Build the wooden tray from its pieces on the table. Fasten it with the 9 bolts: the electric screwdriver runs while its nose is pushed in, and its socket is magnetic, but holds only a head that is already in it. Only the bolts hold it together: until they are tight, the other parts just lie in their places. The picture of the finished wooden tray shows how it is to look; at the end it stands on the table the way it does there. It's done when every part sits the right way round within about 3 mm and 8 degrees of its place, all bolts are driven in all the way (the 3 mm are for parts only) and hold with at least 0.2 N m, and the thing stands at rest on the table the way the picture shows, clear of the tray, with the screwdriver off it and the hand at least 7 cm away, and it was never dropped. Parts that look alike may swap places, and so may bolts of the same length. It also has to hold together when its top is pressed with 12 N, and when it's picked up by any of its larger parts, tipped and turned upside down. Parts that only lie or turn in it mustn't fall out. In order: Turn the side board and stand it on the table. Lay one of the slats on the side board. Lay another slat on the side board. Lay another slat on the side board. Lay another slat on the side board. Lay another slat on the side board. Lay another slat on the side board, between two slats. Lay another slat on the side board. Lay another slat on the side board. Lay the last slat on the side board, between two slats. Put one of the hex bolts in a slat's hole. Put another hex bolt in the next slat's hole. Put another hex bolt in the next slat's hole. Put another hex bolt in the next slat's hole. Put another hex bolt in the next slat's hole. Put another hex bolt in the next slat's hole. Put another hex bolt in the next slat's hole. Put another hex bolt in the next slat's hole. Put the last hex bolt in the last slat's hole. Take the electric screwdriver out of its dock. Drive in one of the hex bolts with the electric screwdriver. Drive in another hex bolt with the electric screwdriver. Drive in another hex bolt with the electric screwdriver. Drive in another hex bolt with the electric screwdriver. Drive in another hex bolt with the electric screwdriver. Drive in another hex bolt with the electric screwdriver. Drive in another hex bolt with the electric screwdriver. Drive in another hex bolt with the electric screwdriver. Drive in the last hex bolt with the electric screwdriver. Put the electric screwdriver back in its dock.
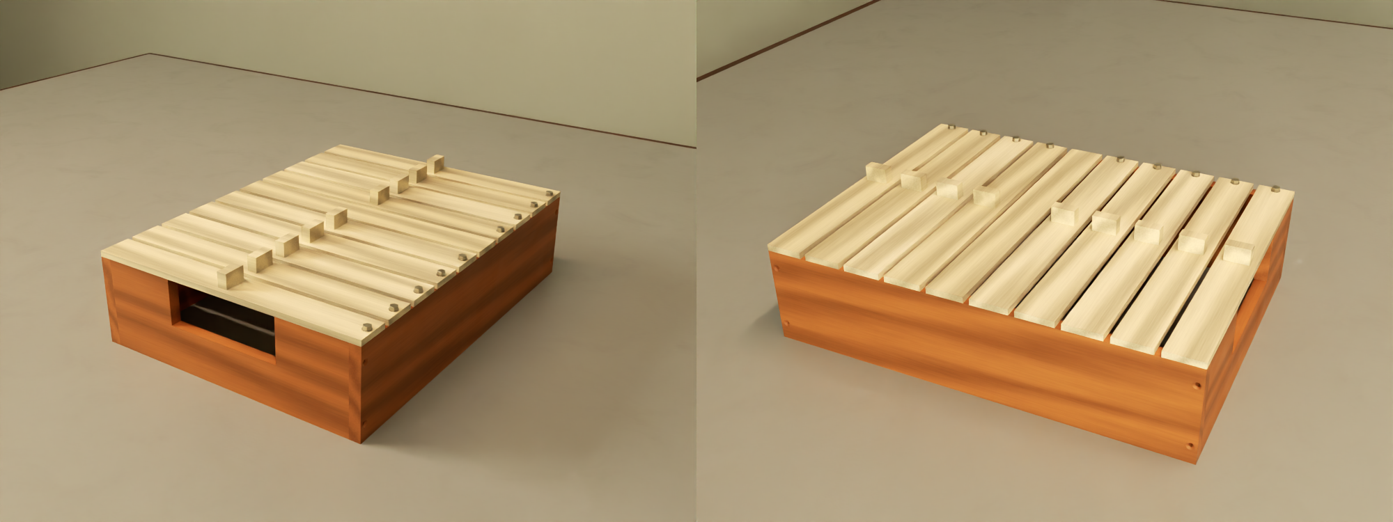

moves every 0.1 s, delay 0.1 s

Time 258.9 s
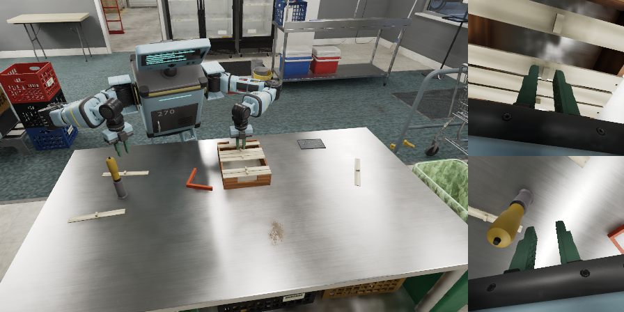C537 R378677487500600499569501572027e307644507 L509709541501600500599500514021e553655604

R479475467500512500500e498488503 L517466513500492500500e504484520
R475487462500512500505 L528473520500487501500
R475498460500511500504e497496503 L534484524501484501497
R477511461500511501500 L535491524501484500500
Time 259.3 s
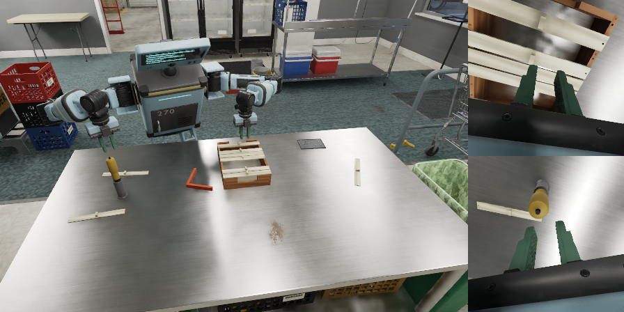C537 R368668472500600500581500558031e306641508 L518696547500600499596500529024e555650617

R477520462499511501500 L532492522500485500500
R478531466499511500500 L524494517501489500500
R481539471499511500503 L516495511501493500500
R484544476499511500500 L508497505500496500500
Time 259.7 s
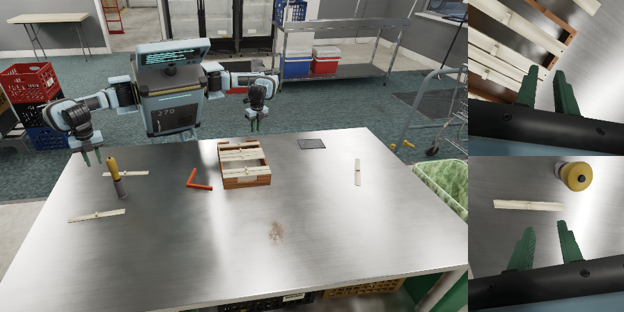C537 R358677457500600500590500544031e305645508 L530693556499600500589500546022e555650628

R487546481499510500500
R489548484500510500500
R491548485500510500500
R493545488499507500500e501510499
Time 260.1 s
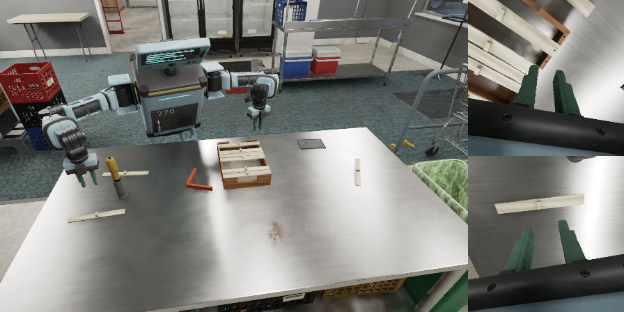C537 R353698449500600500596500529034e305652508 L531692557499600500587500549022e555650629

R496540493499504500505
R498531496499503500500
R499521498
R500510499500500500497
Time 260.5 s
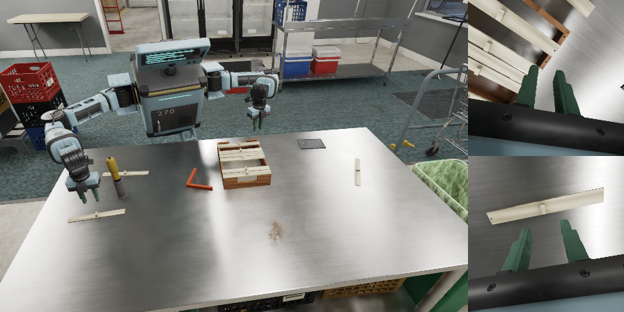C537 R351714446500600499597501523039e305655508 L531692557500600500587500549022e555650629

R500504500
hold
hold
hold
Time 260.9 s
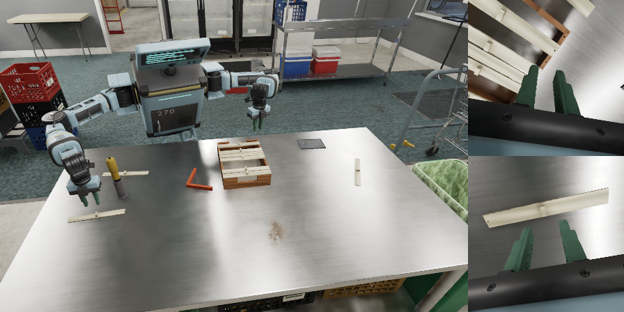C537 R351716445500600499597501523036e305655507 L531692557500600500587500549022e555650629

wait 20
R500500500500500500503
R500503500
R499509501500500500490
R498517502
R497525502500501500491
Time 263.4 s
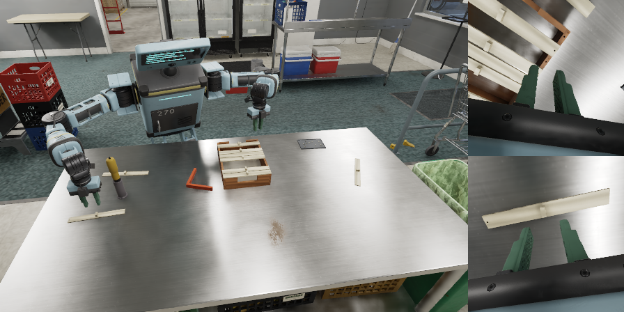C537 R351718446500600499597501523025e305657508 L531692557500600500587500549022e555650629

R497530501
R498530500
R500522500
R501513501
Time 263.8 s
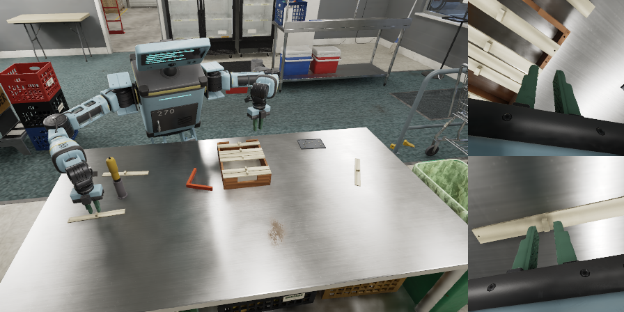C537 R350731446499600500598501522021e306661508 L531692557500600500587500549022e555650629

R500507501
R500503500
hold
hold
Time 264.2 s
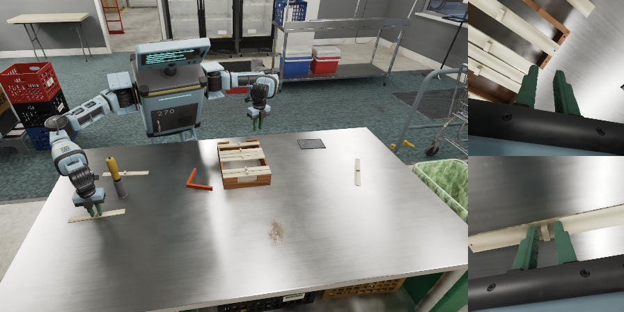C537 R350733446500600499597500522021e306661508 L531692557500600500587500549022e555650629

R500500500500500500478
hold
hold
hold
hold
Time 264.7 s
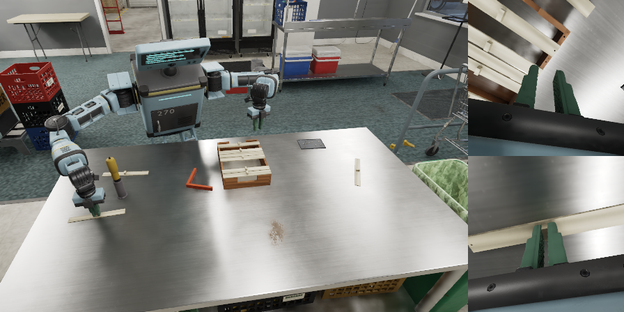C537 R350733446500600499597500522007e306661508 L531692557500600500587500549022e555650629

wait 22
R500499500
R500494500
R500486500
R501474501
R502464501
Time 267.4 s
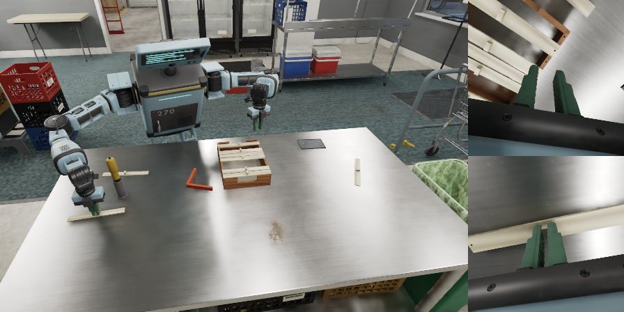C537 R350729446500600499598501522007e305659508 L531692557500600500587500549022e555650629

R502458502e497484501
R501453503
R501450503
R503450504
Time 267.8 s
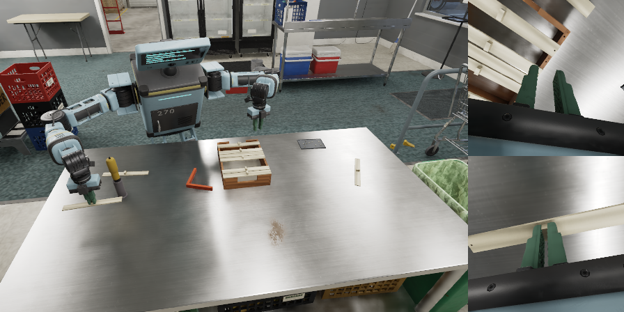C537 R350709447500600499598500522007e304653509 L531692557500600500587500549022e555650629

R506451507
R509453511
R511456514
R513458517e503485499
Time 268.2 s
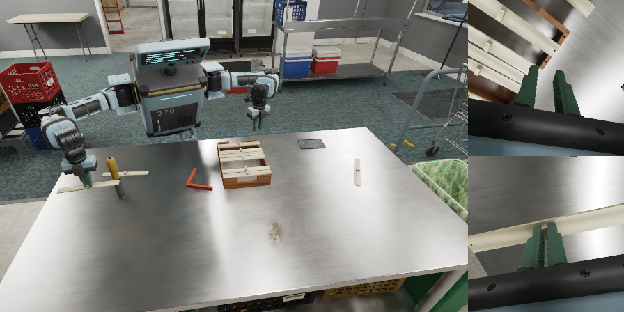C537 R354688451500600499598500522007e304647509 L531692557500600500587500549022e555650629

R517461522 Le500500500
R519466527e503487499
R521474532 Le500502499
R525478535e503490499
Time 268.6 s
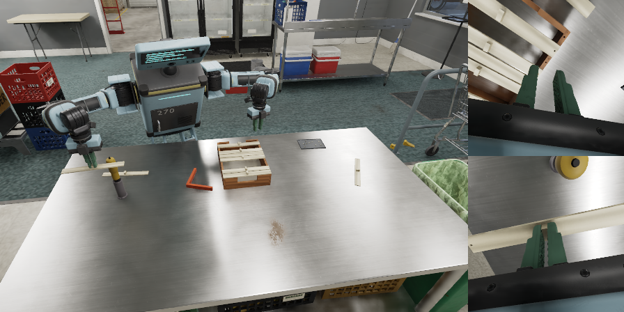C537 R361671462500600499598501522007e305642508 L531692557500600500587500549022e555649629

R525490538
R526497539
R525511539
R523521535
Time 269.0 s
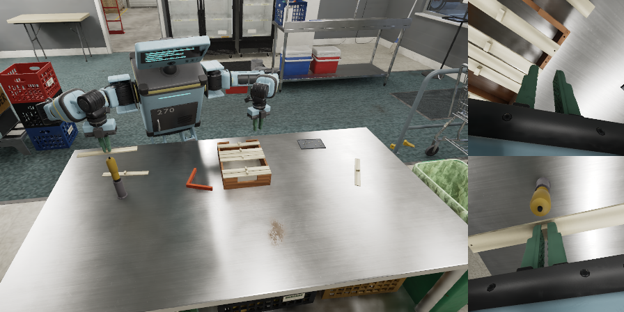C537 R373668478500600498598501522007e307641507 L531693557499600500587500549022e555649629

R517534527
R511541517e497510501
R504541508
R500535502
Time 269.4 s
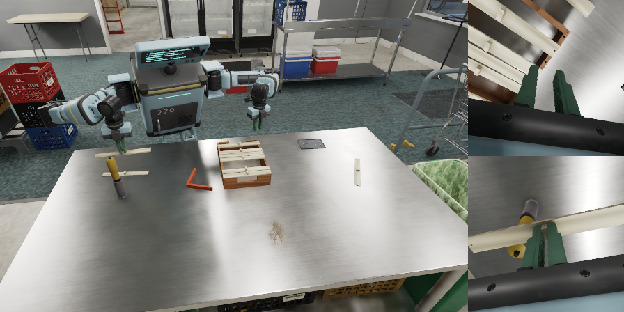C537 R379683489500600499598500522007e306645507 L531692557500600500587500549022e555649629

R500525500
R500514500
R500506500 L501500500
hold
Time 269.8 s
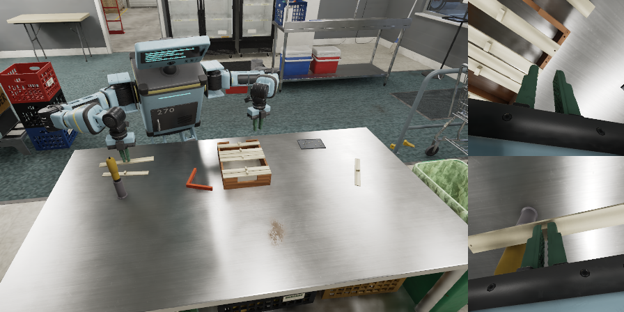C537 R379692489500600499598500522007e305648508 L531692557499600500587500549022e555649629

hold
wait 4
B500502499
B499505496
B498508494
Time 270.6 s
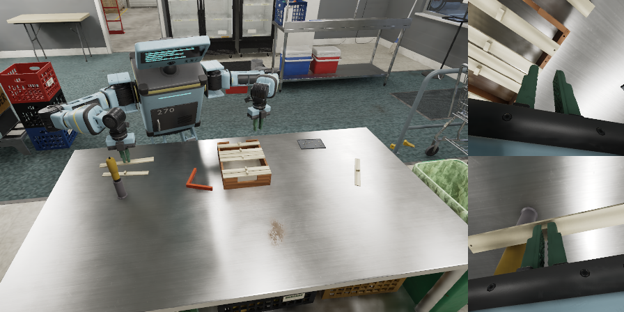C537 R379693489500600499598500522007e305648509 L532692556500600500587500548022e556649629

B497511492
B497515490
B496518487
B496520485
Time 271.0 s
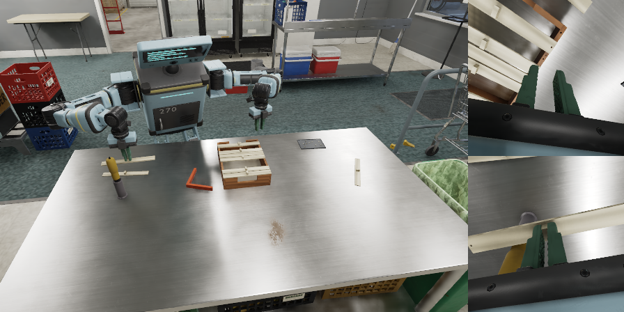C537 R380693493500600499598500519007e307648516 L535692556500600500589500546022e562649628

B495523483
B495526481
B495528480
B494530478
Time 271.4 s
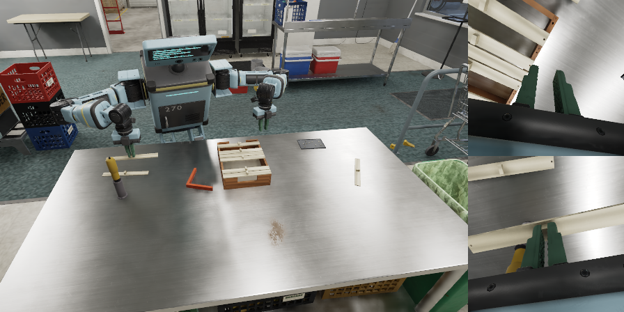C537 R383693501500600499599500514007e311648528 L540692555500600500591500541022e572649626

B493532477
B493534475
B493535474
B493536473
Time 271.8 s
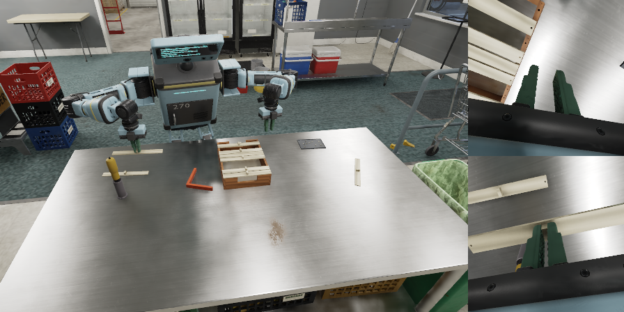C537 R387693511500600499600500506007e317648544 L548692554500600500594500534022e585649621

B493537473
B493538473
B492539472
B492539471
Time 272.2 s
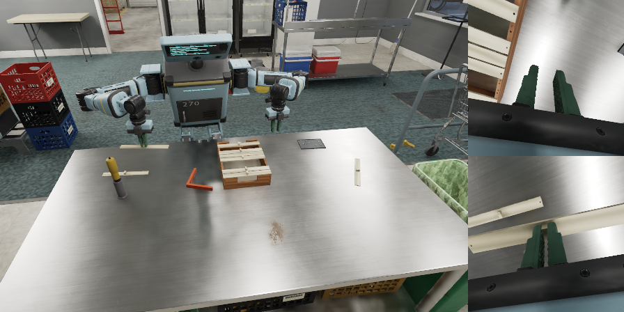C537 R392693523500600499600500498007e326648561 L557692552500600500597500526022e599649616

B493538472
B493538472
B493537473
B493536474
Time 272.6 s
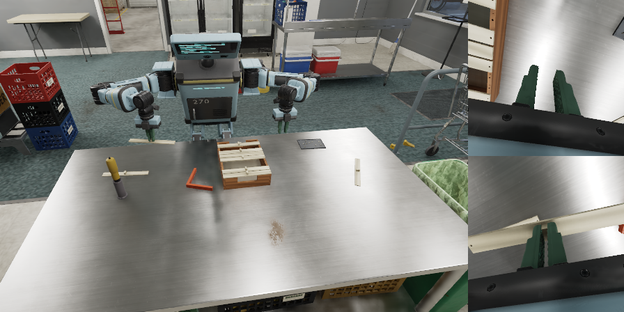C537 R399693534500600499599500489007e336648578 L565692548500600500598500518022e613649608

B493536474
B493534475
B493532476
B494530478
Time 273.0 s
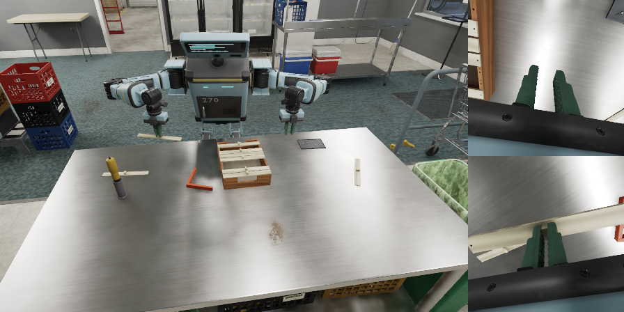C537 R406693543500600499598500481007e347648592 L573693545500600500600500510022e625649601

B494528480
B495526481
B495523483
B496521485
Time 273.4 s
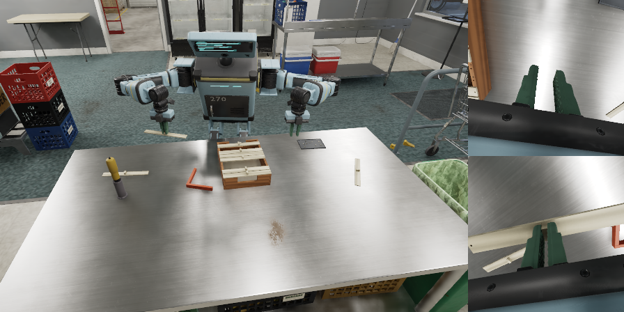C537 R412692551500600499597500475007e355648602 L578692541500600500600500503022e633649595

B496518487
B497515489
B497512491
B498508494
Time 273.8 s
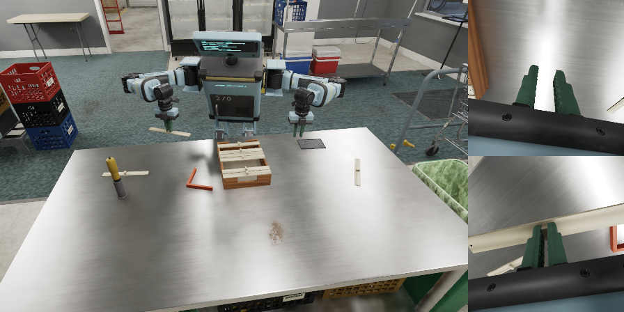C537 R416692555500600499596500471007e361648608 L582693539500600500600500500022e638649591

B499505496
hold
hold
hold
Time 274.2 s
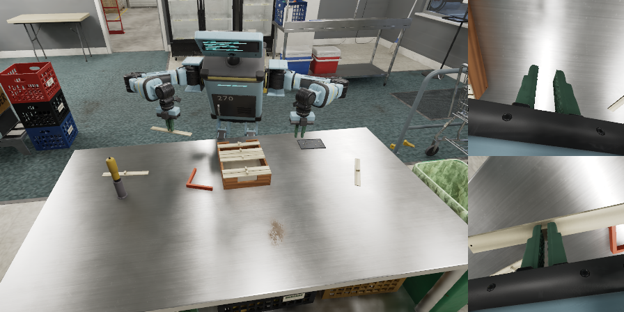C537 R417693556500600499596500470007e362648609 L583693539500600500600500499022e639649590

hold
hold
hold
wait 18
R502500500500498500500
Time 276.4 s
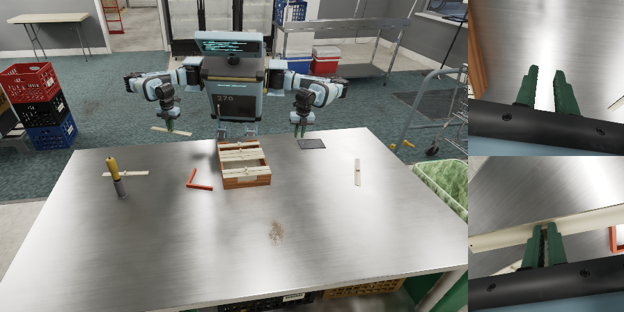C537 R416693556500600499596500470007e362648609 L582692539500600500600500499022e639649590

R505501499500493500500
R512501499500486500500
R521501498500477500500
R529502497500469500500
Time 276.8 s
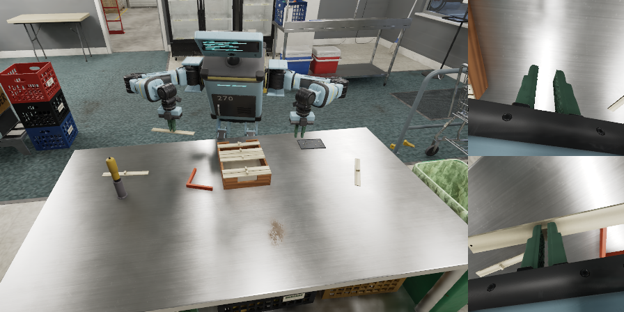C537 R422693555500600499600500492007e364648605 L582692539500600500600500499022e639649590

R534502497500463500500
R536501498500460500500e517499472
R536500497499460500500
R535501497499459499500
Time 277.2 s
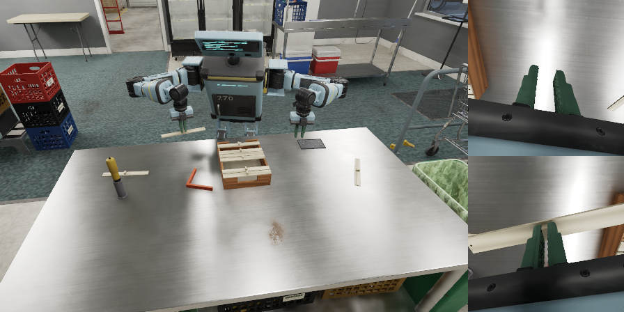C537 R437693554499600499587501549007e371648592 L582692539500600500600500499022e639648590

R535502498500459499500
R535502497500460500500e524499473
R535502496500460500500
R536501497500459500500
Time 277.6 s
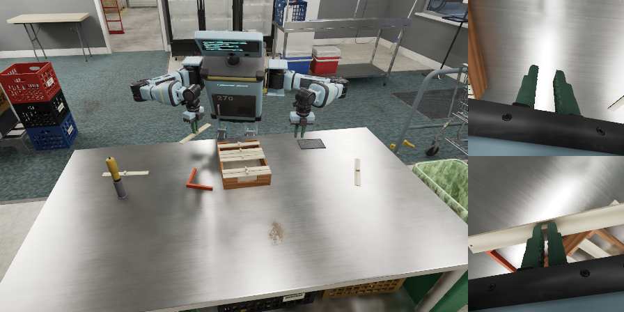C537 R453695552500600499541501591007e382649580 L582693539500600500600500499022e639649590

R536500498500459500500
R536501498500459500500
R536502497500460499500e530499480
R536502496500460499500
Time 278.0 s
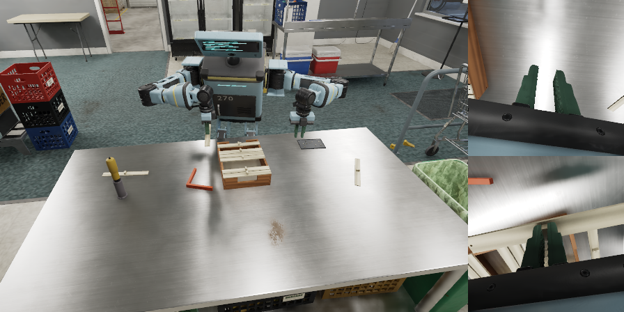C537 R469695551500600500480500598007e395649570 L582693539500600500600500499022e639649590

R536502497499459500500
R536502497499459500500
R536501497500459500500
R536501498500460500500
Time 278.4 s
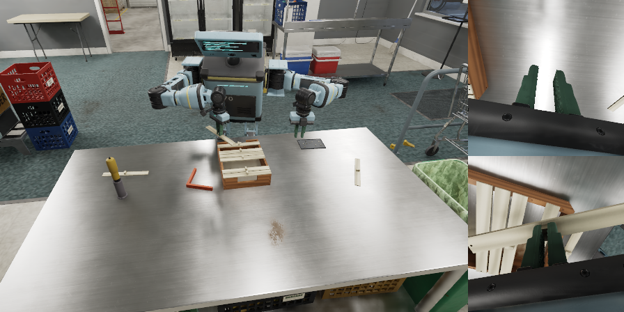C537 R485696550500600499426500567007e410650563 L582692539500600500600500499022e639649590

R536502498500460499500
R536504498500459499500
R536507498500459500500
R531517497499465500500
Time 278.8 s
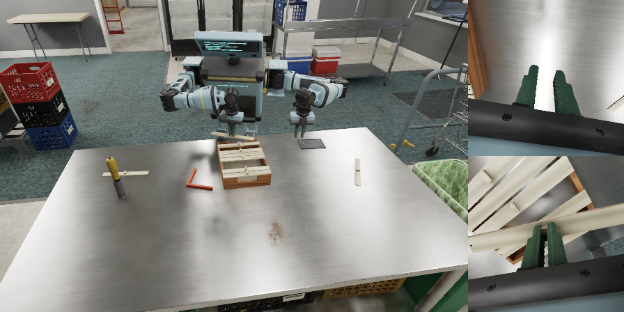C537 R501698549500600500401500511007e425651559 L582692539500600500600500499022e639649590

R522531497499475500500
R512532498500486499500
R504522499500494499500
R501512500
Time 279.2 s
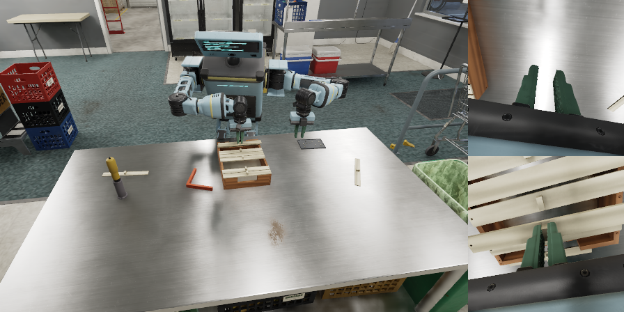C537 R508709548500600499401500486007e431657558 L582692539500600500600500499022e639649590

R500506501
R500504501
hold
hold
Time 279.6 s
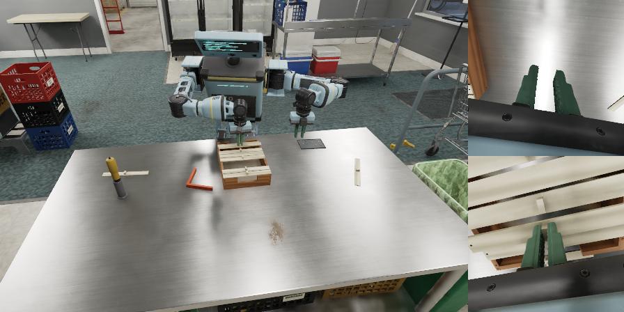C537 R508711548500600499401500486007e431658558 L582692539500600500600500499022e639649590

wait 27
R500501500
R499504501
R499506501
R499506500
R500505500
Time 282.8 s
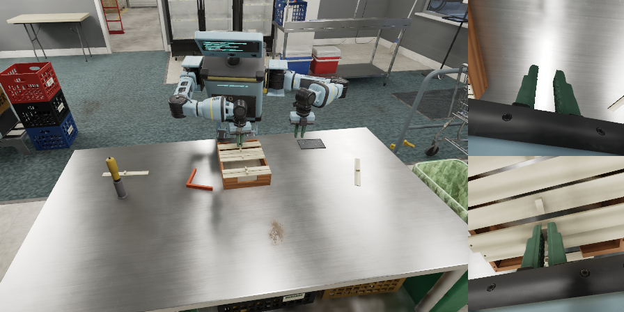C537 R508713548500600499401500486007e431660559 L582692539500600500600500499022e639649590

R500504500
R500503500
R500503500
hold
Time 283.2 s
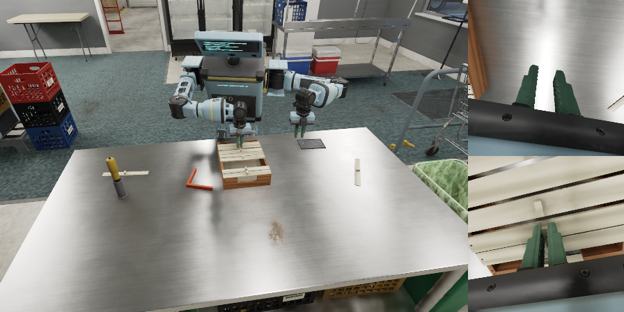C537 R508715548500600499401500486007e431660559 L582692539500600500600500499022e639649590

hold
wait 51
R500501501500500500514 L502501500500499500500
L507502498500497500500
R500499501 L516503496500493500505
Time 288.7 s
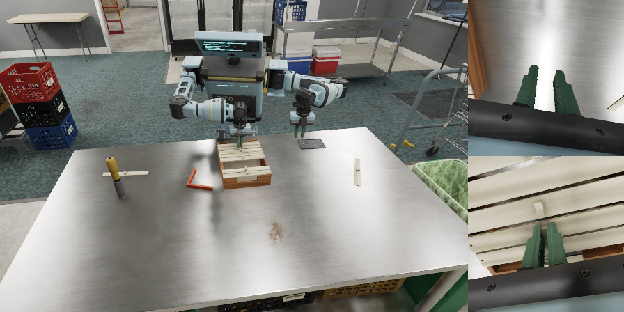C537 R508715548500600498401500486007e431660559 L583693538500600500600500500022e640649591

R500494501 L527505493500488500500
R500484501 L537506491500484500504
R499471500 L544506490500480500500
R491466501 L547506489500479500500
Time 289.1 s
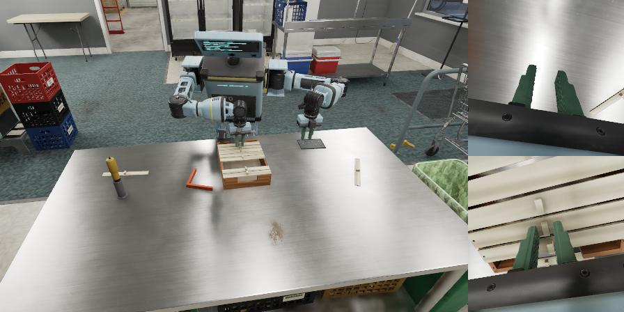C537 R508710549500600499401500486021e430657558 L596695535499600501598501520027e642650598

R476469504 L547507487500478499500
R463478505e464486506 L546507486500478499503
R455488505501500500504 L547509487500479500500
R452495505 L548510488499479499505
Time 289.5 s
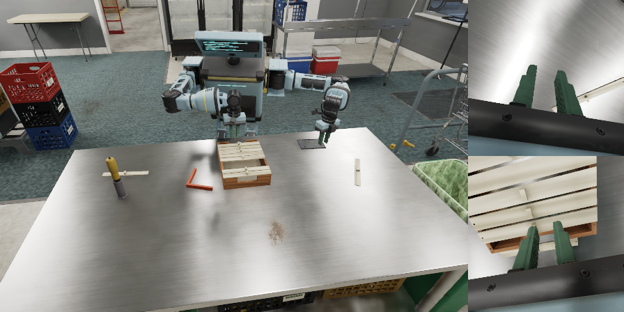C537 R496698550501600498401500486023e416651561 L617698529499600501586500551030e644649602

R450497506500500501497 L547509488499478499500
R450496505 L547507488500478500500
R451496504 L547507488500479500500
R451497504501500500500 L548508488500479499504
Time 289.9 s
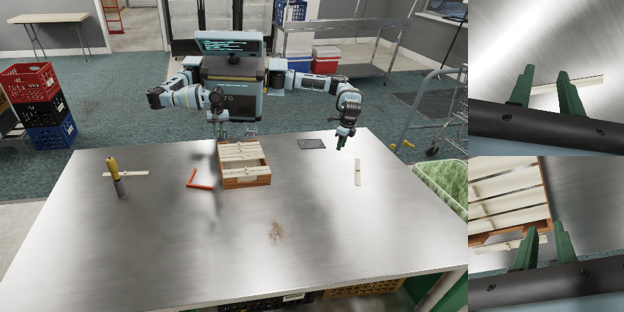C537 R474696553500600498401500486022e396651570 L639702524499600501564500577031e643650600

R452498506 L548510488500478499500
R451498507 L542514490499481499500
R450498506e462496535 L531522493499486499500
R450498506 L519525495500492499500e496504489
